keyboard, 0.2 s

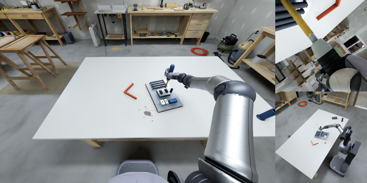R 239 449 584, -1 10 100, -98 19 -3, 0, tips 14 55 99, 17 60 105, 4 33 102, -10 44 100. Base. Head 0 50. Camera 1405, 0 76 65, 100 0 0

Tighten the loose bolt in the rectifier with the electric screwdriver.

> d1 f4 s1
